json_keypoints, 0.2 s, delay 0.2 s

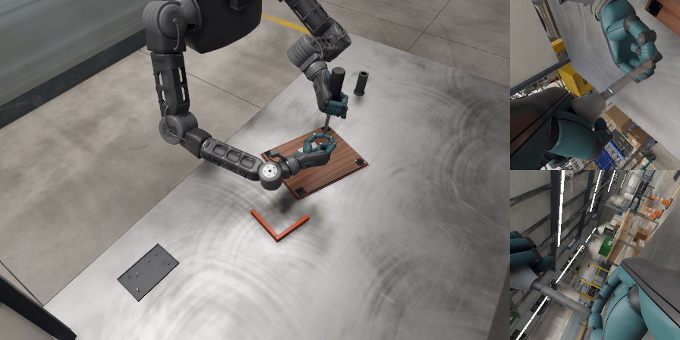R 538 -62 182, -30 92 24, 95 30 2, 0, tips 18 38 106, 20 51 108, 6 45 63, -10 43 56. L 597 -47 302, 88 40 -25, -31 89 33, 0, tips 37 -63 104, 19 -35 73, 5 -34 72, -9 -30 68. Base. Camera 936 -801 962, -45 47 -76, 72 69 0
{"right": {"points": [573.9, -172.9, 153.9, 528.5, -65.0, 182.3, 547.6, -58.9, 182.7], "thumb": [17.7, 38.3, 106.0], "index": [19.5, 51.0, 107.7], "middle": [6.3, 44.7, 62.5], "ring": [-10.0, 42.8, 55.7]}, "left": {"points": [491.9, -95.5, 332.1, 594.4, -38.1, 305.3, 600.6, -55.9, 298.7], "thumb": [36.7, -62.8, 103.6], "index": [19.3, -34.7, 73.1], "middle": [5.4, -34.1, 71.8], "ring": [-8.9, -29.7, 68.0]}, "base": [0.0, 0.0, 0.000]}

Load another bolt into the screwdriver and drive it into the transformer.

{"right": {"points": [574.1, -173.2, 150.7, 528.7, -65.3, 179.0, 547.8, -59.3, 179.4], "thumb": [17.6, 41.4, 103.9], "index": [19.5, 48.0, 105.7], "middle": [6.3, 44.7, 64.7], "ring": [-9.9, 42.5, 56.2]}, "left": {"points": [492.0, -95.4, 332.8, 594.4, -38.1, 305.5, 600.6, -55.9, 298.9], "thumb": [34.4, -74.1, 96.1], "index": [21.3, -41.7, 52.0], "middle": [6.3, -44.1, 52.8], "ring": [-9.3, -41.7, 47.5]}}
